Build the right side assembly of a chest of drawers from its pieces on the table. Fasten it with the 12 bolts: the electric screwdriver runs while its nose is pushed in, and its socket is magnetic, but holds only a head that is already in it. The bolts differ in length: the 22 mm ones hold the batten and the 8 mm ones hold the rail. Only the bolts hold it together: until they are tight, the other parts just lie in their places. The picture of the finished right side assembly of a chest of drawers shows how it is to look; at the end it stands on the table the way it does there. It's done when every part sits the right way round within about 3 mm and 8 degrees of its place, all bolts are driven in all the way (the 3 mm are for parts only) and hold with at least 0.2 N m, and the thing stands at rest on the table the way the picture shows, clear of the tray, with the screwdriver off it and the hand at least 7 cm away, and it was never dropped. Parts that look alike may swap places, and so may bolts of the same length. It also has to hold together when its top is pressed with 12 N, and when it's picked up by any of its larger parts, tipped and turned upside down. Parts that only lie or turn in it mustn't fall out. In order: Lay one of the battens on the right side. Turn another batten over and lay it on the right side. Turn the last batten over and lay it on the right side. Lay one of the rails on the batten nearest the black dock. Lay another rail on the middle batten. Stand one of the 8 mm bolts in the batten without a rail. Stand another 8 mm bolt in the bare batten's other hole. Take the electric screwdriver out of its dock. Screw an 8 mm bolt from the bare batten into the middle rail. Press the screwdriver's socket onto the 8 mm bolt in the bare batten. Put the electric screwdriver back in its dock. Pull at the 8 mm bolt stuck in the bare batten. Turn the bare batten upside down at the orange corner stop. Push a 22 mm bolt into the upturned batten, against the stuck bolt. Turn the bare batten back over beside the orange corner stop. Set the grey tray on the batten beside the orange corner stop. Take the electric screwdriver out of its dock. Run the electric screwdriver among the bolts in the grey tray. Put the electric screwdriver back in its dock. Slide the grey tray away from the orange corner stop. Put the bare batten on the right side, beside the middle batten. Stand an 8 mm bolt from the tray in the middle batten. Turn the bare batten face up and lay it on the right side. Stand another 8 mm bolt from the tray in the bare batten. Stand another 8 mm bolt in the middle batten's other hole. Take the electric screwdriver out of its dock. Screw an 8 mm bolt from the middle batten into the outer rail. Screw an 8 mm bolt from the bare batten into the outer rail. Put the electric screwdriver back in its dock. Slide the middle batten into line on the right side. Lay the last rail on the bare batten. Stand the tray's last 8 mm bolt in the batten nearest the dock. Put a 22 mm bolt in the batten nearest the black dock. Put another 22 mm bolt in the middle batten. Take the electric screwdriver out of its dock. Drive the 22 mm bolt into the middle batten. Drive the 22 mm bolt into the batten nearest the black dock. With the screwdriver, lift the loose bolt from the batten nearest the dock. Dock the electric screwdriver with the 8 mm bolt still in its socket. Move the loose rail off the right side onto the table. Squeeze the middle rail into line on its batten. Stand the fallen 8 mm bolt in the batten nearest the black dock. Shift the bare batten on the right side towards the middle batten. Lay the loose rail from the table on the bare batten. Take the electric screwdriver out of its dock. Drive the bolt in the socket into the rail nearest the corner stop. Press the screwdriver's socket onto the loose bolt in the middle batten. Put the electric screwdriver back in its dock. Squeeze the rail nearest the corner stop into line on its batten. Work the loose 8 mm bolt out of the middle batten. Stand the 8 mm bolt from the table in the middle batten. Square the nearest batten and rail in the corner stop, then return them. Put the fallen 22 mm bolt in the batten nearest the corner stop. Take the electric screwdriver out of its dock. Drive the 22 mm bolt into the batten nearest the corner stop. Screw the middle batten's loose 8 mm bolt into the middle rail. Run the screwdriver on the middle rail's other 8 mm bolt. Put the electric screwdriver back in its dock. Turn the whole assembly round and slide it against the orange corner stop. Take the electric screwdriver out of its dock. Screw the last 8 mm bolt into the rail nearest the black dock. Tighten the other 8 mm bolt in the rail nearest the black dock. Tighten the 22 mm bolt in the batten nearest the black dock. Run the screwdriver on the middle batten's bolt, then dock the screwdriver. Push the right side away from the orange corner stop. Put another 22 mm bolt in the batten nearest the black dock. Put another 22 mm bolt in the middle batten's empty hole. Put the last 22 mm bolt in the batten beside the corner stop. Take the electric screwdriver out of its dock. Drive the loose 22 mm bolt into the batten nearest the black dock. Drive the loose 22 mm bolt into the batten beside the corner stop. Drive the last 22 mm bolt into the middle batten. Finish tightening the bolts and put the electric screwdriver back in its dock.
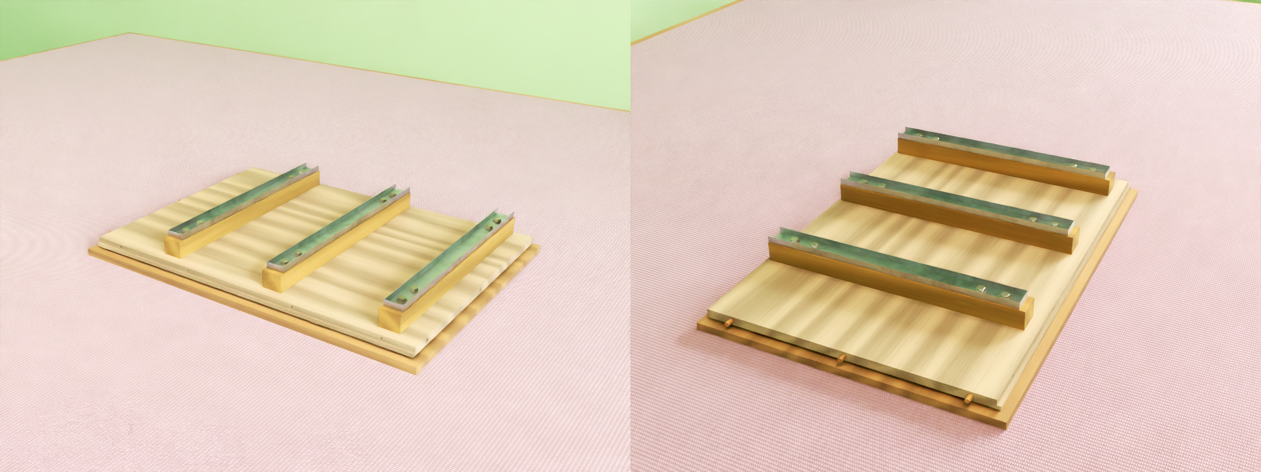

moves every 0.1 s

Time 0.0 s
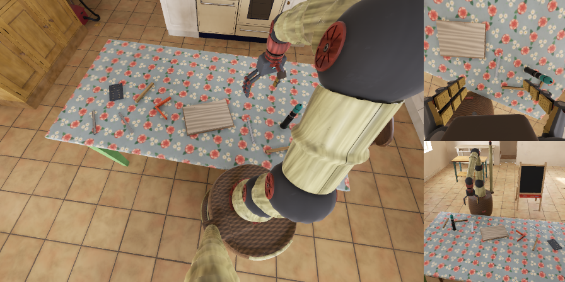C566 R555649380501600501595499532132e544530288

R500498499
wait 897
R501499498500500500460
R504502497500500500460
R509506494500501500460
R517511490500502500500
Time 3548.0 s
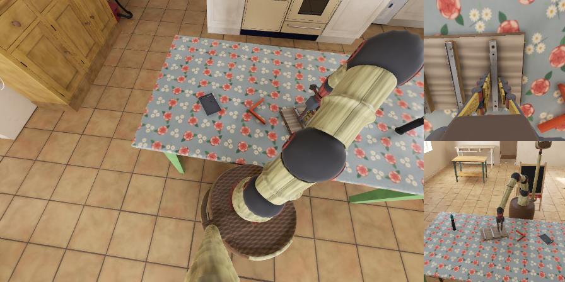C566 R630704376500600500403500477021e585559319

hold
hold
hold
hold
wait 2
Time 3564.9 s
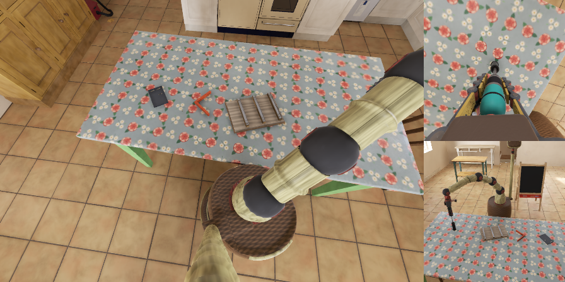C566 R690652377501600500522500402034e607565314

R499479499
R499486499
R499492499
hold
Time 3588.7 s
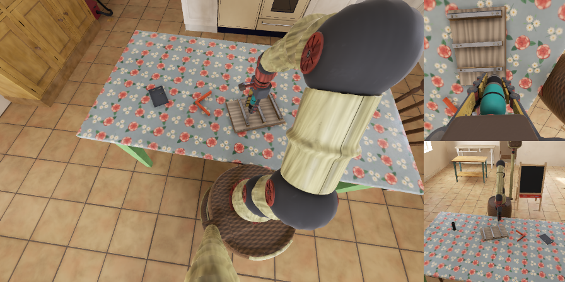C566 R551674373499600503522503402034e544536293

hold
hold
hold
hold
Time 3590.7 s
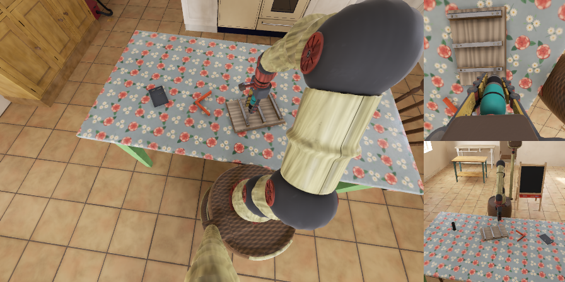C566 R551674373499600503522503402034e544536293

hold
hold
hold
hold
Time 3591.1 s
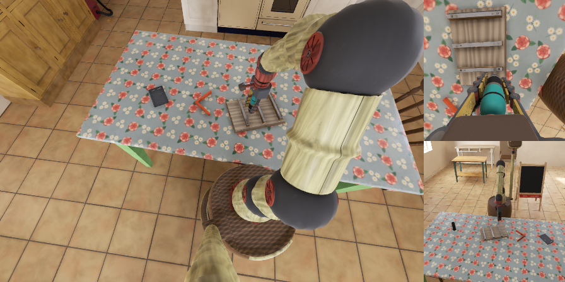C566 R551674373499600503522503402034e544536293

hold
hold
hold
hold
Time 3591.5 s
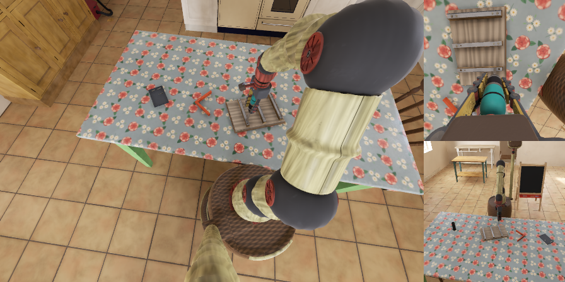C566 R551674373499600503522503402034e544536293

hold
hold
hold
hold
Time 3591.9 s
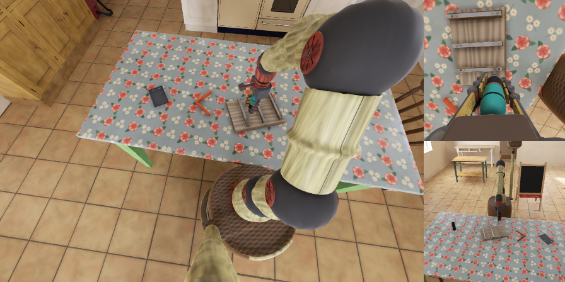C566 R551674373499600503522503402034e544536293

hold
hold
hold
hold
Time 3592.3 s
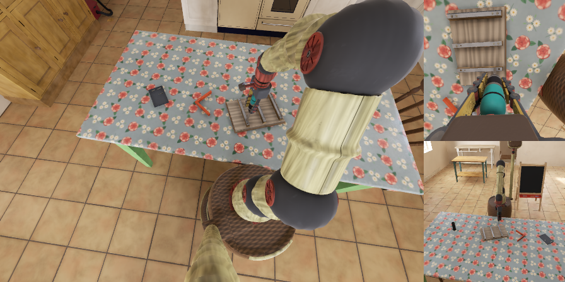C566 R551674373499600503522503402034e544536293

hold
hold
hold
hold
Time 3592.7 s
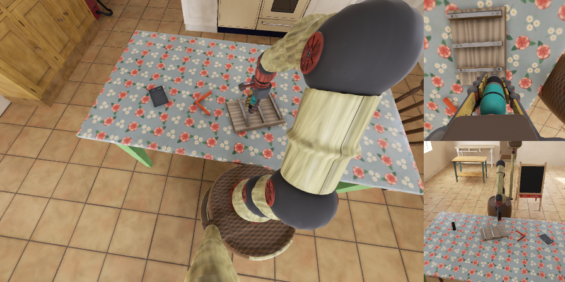C566 R551674373499600503522503402034e544536293

hold
hold
hold
hold
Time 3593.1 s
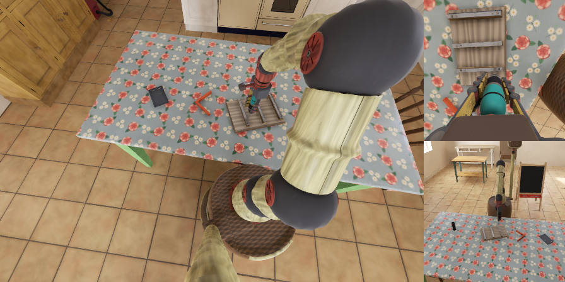C566 R551674373499600503522503402034e544536293

hold
hold
hold
hold
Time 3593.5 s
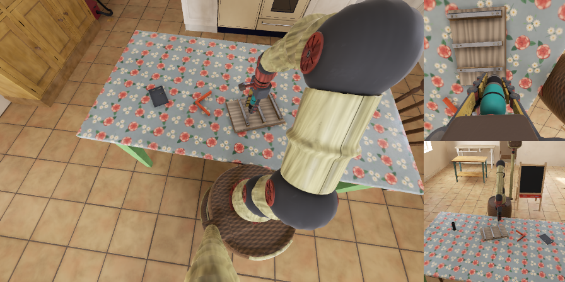C566 R551674373499600503522503402034e544536293

hold
hold
hold
hold
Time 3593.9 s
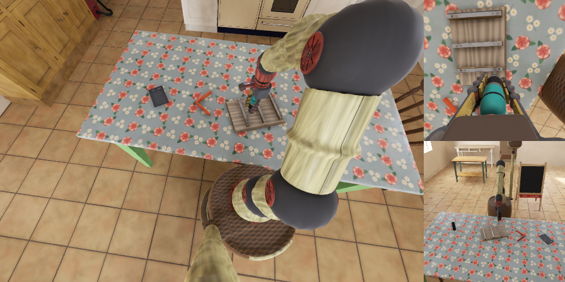C566 R551674373499600503522503402034e544536293

hold
hold
hold
hold
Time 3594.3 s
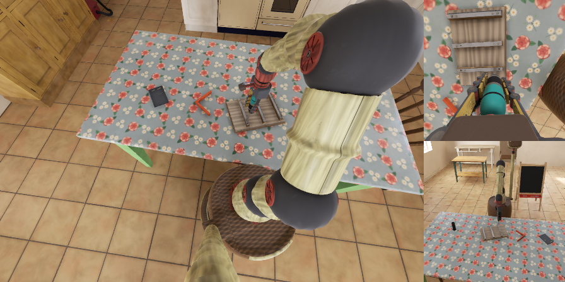C566 R551674373499600503522503402034e544536293

hold
hold
hold
hold
